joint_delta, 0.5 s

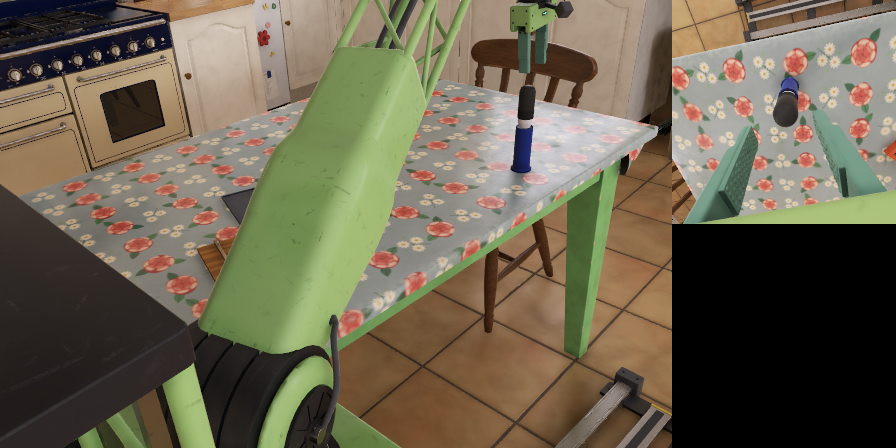R joints -16 54 55 -3 68 107, 1069 273 250, 6 -4 -100, -100 0 -6, 58. Torso joints 609. Base. Camera -136 -353 633, 59 63 -50, 70 -71 -7

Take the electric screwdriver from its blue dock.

R504523459536547526500
